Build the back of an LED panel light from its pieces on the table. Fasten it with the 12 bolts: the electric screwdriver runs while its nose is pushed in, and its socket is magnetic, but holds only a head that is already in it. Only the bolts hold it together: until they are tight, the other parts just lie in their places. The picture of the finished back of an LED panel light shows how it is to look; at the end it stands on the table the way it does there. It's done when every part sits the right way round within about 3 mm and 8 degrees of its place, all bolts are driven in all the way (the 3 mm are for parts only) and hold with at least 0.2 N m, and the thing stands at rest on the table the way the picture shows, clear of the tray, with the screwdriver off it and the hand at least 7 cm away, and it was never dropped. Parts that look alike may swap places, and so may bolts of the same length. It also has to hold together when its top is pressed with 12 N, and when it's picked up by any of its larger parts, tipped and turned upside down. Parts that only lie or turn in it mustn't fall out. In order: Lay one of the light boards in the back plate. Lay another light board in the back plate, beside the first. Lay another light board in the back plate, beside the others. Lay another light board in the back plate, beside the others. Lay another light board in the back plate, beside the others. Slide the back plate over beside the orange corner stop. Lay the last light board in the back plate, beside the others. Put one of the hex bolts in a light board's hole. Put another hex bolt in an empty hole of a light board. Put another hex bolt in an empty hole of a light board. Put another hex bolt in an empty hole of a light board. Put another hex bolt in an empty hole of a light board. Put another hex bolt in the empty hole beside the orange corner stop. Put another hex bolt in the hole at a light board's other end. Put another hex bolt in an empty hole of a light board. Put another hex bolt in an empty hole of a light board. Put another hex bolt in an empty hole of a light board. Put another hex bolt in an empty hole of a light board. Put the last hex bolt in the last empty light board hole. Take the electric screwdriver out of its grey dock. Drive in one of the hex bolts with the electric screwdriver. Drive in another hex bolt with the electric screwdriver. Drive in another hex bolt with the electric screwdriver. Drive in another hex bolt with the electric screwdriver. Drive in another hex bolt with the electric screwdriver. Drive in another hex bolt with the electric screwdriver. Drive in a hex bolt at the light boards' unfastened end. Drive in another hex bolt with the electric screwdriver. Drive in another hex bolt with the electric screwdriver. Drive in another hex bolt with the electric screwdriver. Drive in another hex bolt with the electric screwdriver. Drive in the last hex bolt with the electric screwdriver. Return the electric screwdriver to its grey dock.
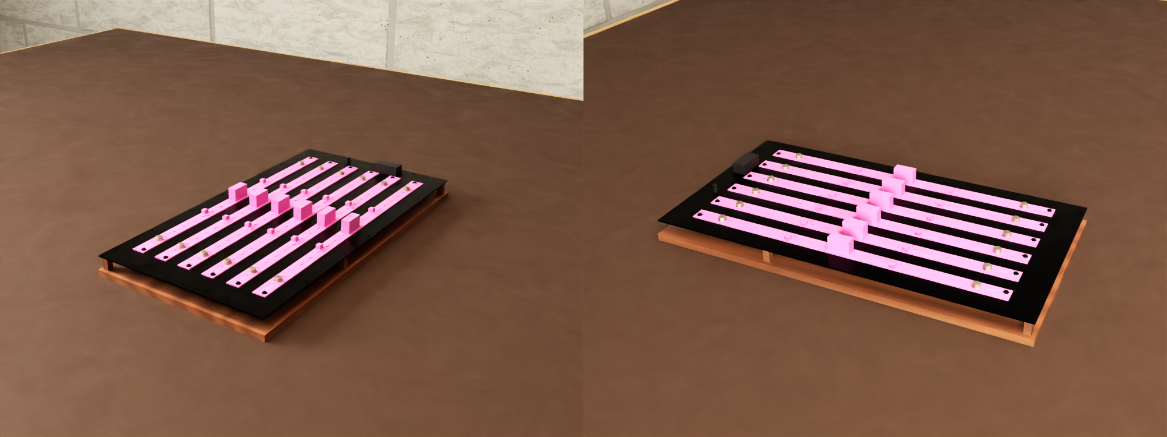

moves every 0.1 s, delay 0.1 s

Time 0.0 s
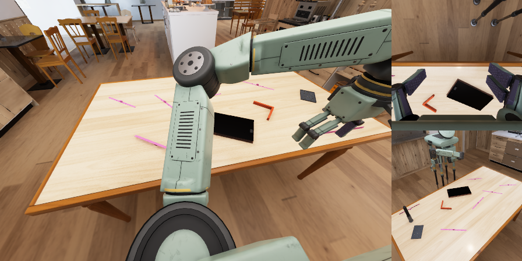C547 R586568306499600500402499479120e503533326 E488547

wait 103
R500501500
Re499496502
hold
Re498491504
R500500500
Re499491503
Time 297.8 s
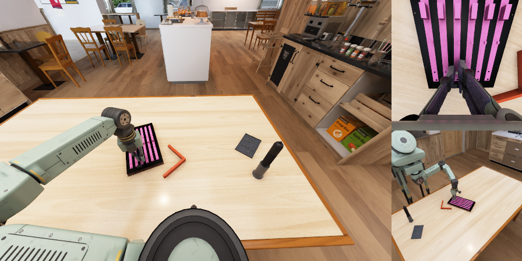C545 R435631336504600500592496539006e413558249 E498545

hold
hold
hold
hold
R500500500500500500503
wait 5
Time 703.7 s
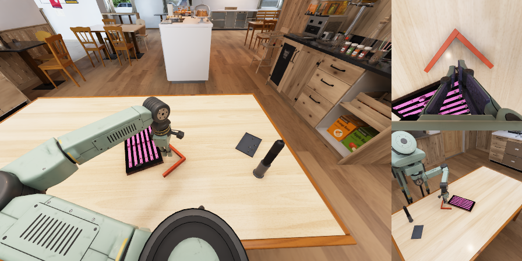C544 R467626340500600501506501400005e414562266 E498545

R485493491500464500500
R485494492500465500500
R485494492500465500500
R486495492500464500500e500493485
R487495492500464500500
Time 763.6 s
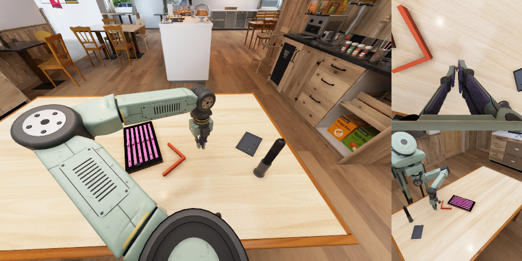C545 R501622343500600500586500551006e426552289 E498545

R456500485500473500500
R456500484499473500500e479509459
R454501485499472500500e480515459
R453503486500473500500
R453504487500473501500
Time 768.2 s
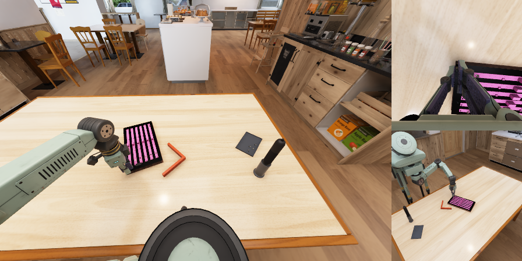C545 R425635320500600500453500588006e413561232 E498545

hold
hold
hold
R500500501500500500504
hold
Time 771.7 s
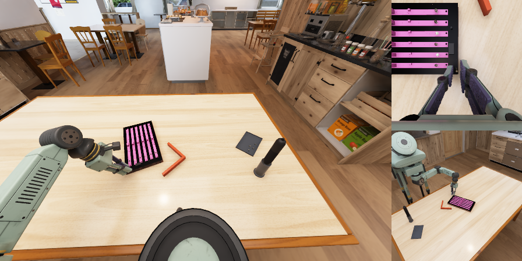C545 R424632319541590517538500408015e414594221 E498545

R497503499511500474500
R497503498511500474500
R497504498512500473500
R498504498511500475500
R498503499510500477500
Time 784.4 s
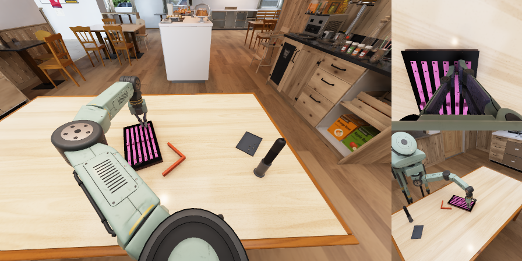C545 R424633392497600501593503537006e429568302 E498545

hold
R499501500
R500502500
R500503500
R500503500
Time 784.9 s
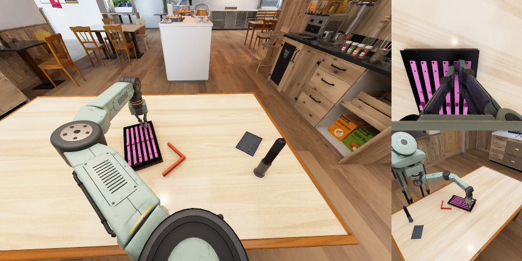C545 R424634392497600501593503537006e429568301 E498545

R500503500
R501502500
R501503500
R500500500
hold
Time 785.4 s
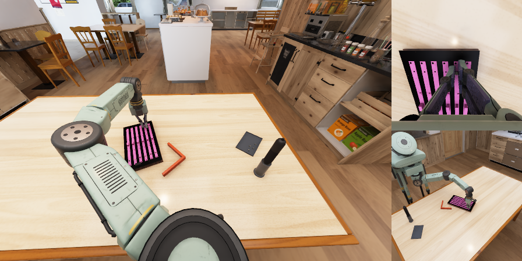C545 R424634392497600501593503537006e429569302 E498545

hold
hold
hold
hold
hold
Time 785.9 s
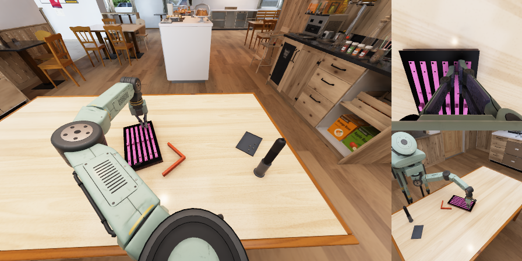C545 R424634392497600501593503537006e429569302 E498545

hold
R500500500500500500503
hold
hold
hold
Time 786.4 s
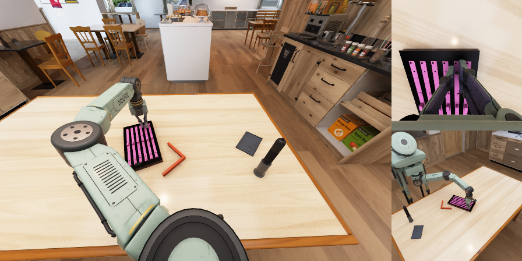C545 R424634392497600501593503537008e429569302 E498545

hold
hold
R500499499500500500503
hold
hold
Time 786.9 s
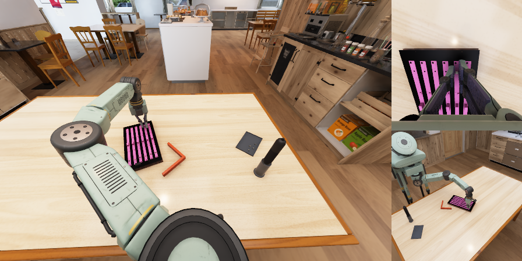C545 R424634392497600501593503537011e429568301 E498545

hold
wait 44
R501498500
R502496500
R509492498
R518489496499500499500
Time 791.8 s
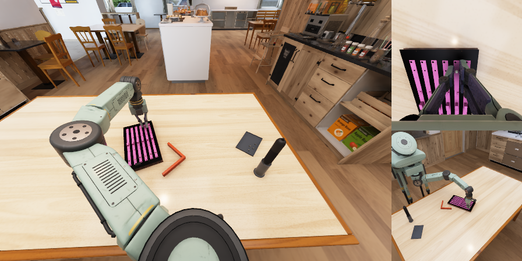C545 R425632392497600501593503537011e429567301 E498545

R529488493498500499500
R538490492498500499500
R544491490498500499500
R544493489497499498500
R547493489497499498500
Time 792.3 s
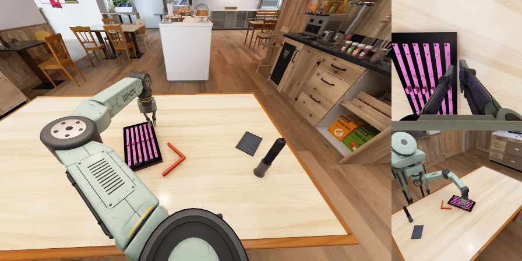C545 R443627387498600498593503538011e429562300 E498545

R547492490497499498500
R547492490497500498500
R545493489497500498500
R546494489497499498500
R546494491497499498500
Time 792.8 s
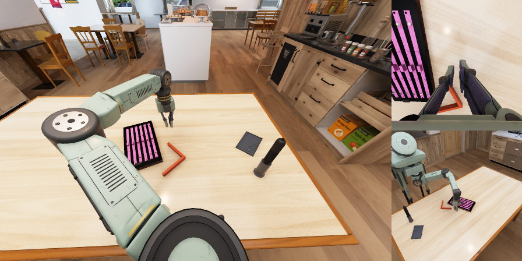C545 R468623381501600493592502538011e433558303 E498545

R547494491
R547495490498500499500
R548498489497499498500
R547500488497499498500
R546501488497500498500
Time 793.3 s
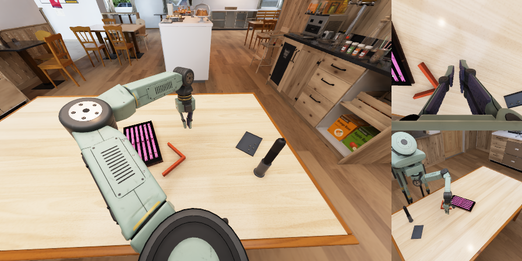C545 R494621376503599489592502540011e441556310 E498545

R546500489497500498500
R547501489498499498500
R547503488498499498500
R548505487498499498500
R546506487497500498500
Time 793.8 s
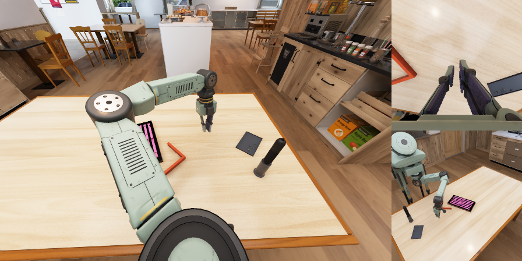C545 R519622369506599485591501541011e451556318 E498545

R545506487497500498500
R544505488498499499500
R545506489498499499500
R545507490498499498500
R545509489498499498500
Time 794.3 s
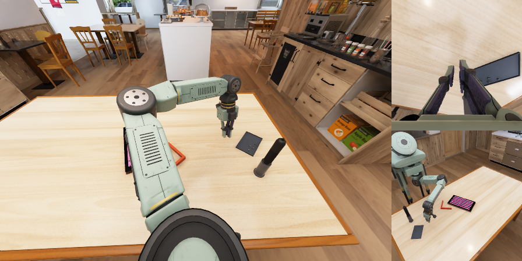C545 R542625363508598481591501541011e462558325 E498545

R547510488498500498500
R546510488498500498500
R543510487498499498500
R543510489498499498500
R541509492498499498500
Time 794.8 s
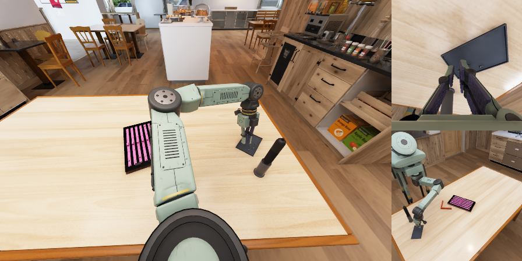C545 R566630357511597476591500542011e479562332 E498545

R533507495
R522505496499500499500
R511502498
hold
hold
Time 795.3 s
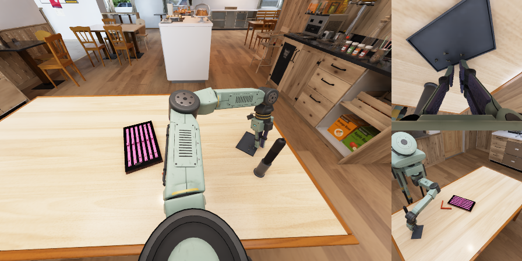C545 R581633354512596474590500543011e491566335 E498545

hold
hold
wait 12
R500501500
R499503501
R498504501
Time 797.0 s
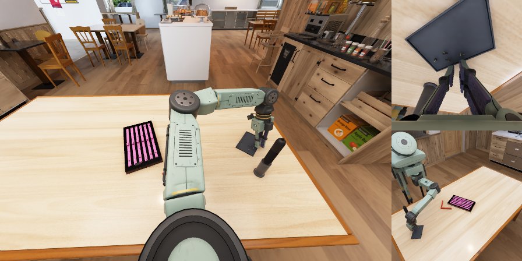C545 R581633354513596474590500543011e491566335 E498545

R498503500
R499502499
R499502500
R499502500
R500502500
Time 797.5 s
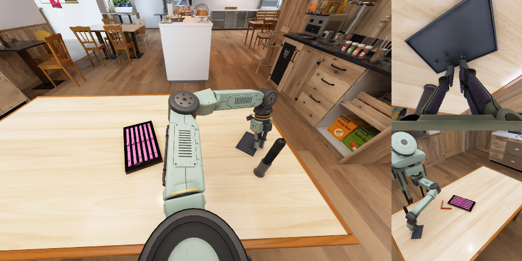C545 R580635354513596474590500543011e490566335 E498545

R500501501
R499500503
R498500504
R497500505
R497500505
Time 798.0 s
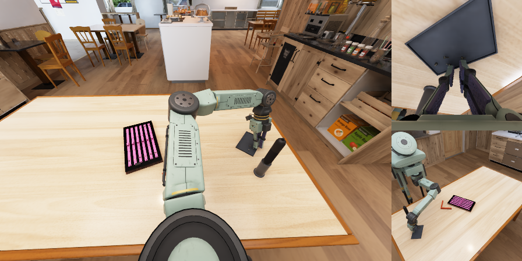C545 R580635355513596474590500543011e490567335 E498545

R497500505
R499498504
R500496501
R501494499
R501494498
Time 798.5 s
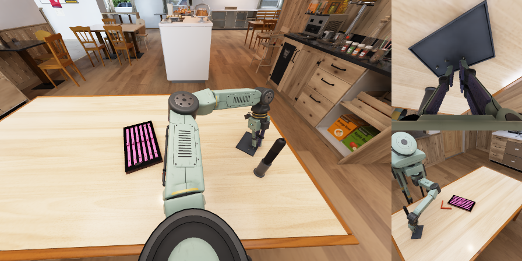C545 R579634357513596474590500543011e490566335 E498545

R501495499
hold
hold
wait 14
R500500500500502500507
R500500500501506500500
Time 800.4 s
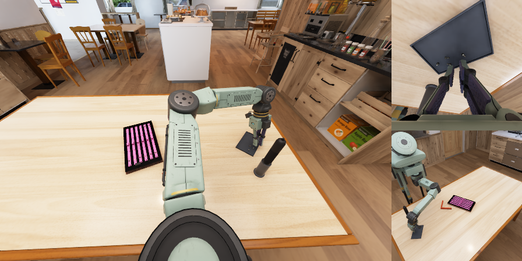C545 R579633356513596474590500543011e490566335 E498545

R500500501501512500500
R500500502502521501500
R500501503504527501500
R500501502504531501500
R500500502504533500500
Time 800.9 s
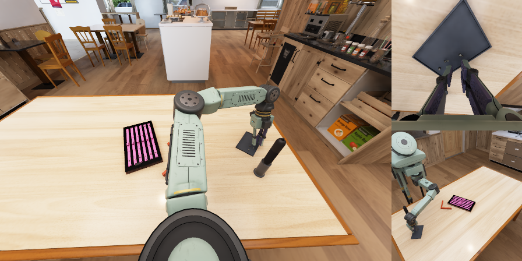C545 R579633357503597475600499509018e497566335 E498545

R500499502504535499500
R499499503505534499500
R500500503505534499500
R500501503504534498500
R499501503503535498500
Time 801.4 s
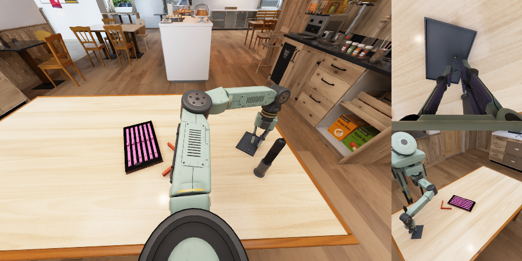C545 R579633358491599485585500447018e501566335 E498545

R499501503503534497500
R500501503503534497500
R499501504502534496500
R499502504502534496500
R499502505501535496500
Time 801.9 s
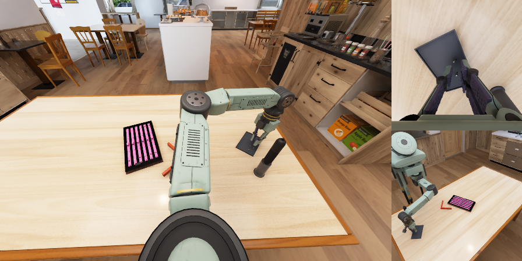C545 R578633361491600496536499407018e498566335 E498545

R499502504501535496500
R499501505500534496500
R500501504499531496500
R500502505499528496500
R500502503500520497500
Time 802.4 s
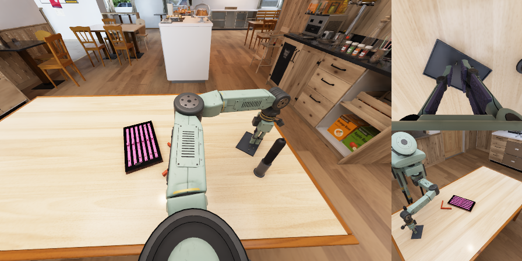C545 R578634363498600500475499403018e493569335 E498545

R500501501500513499500
hold
hold
hold
hold
hold
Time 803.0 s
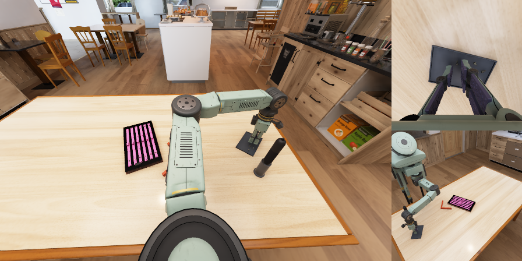C545 R578635364499600500460500408018e493570336 E498545

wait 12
R500500500500500499492
R501502500500502500500
R502504499500504500500
R502505499500503500500
R501504500
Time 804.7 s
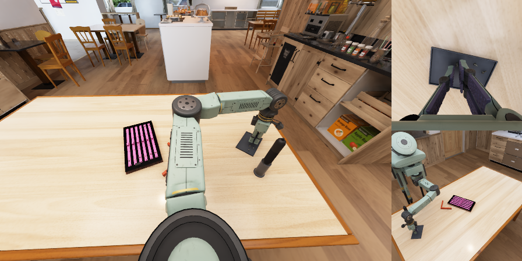C545 R579636363500600500456500410010e493571336 E498545

R500504500
R500504500
R500503500
R500502500
R500501500500500500497
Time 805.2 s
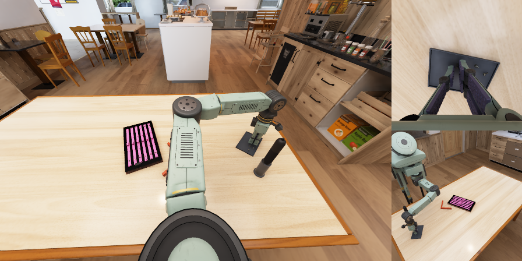C545 R579638363500600500456500410010e493572336 E498545

hold
hold
R500500500500500500497
hold
hold
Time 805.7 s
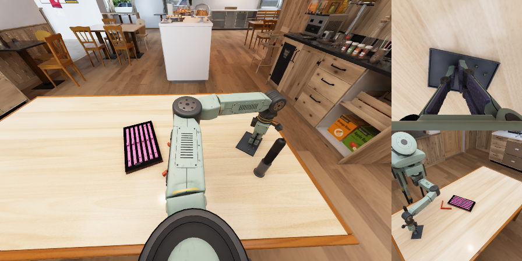C545 R579638363500600500456500410006e493572336 E498545

hold
hold
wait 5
R500498500
R498495499
R492490498500499500500
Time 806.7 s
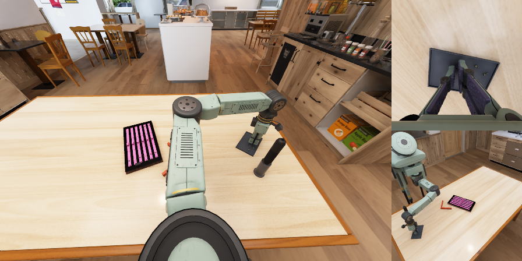C545 R579637363500600500456500410006e493572336 E498545

R483487495500497500500
R470487491500495500500
R460488488500493500500e459494492
R454489486499492500500
R452489486499492500500
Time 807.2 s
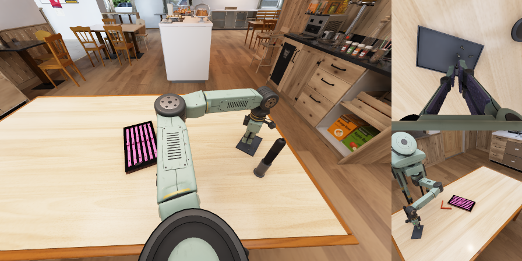C545 R564631359500600501464501407006e481568333 E498545

R452489487499492501500
R452489487499491501500
R452490485499491501500
R453490485500492500500
R452492487500492500500
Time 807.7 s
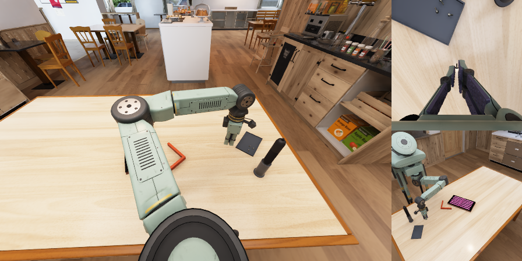C545 R536625351500600501480501402006e451563320 E498545

R450493488499492501500
R451494488499492501500
R452493487499492500500
R451494485499491500500
R451496484499491500500
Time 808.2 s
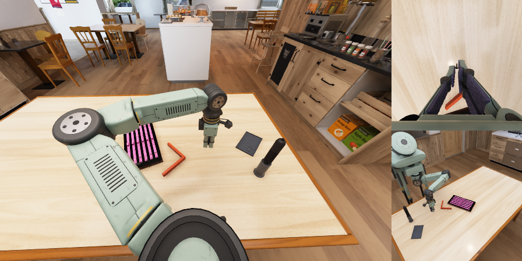C545 R510621344500600500496500400006e430562301 E498545

R450499485499491501500
R451501487499492501500e474507458
R451500488500492500500
R450500488500492500500
R451502486499492501500
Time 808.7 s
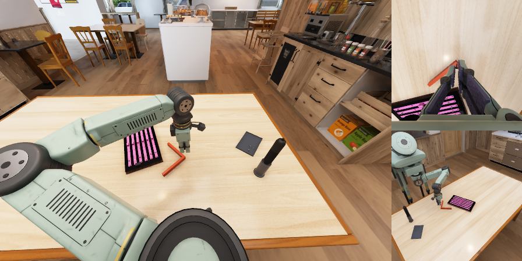C545 R483621336501600500511500401006e416565276 E498545

R450504485499491501500
R452506486500491501500
R453507486500492500500
R454507486500492500500
R454507487500492501500
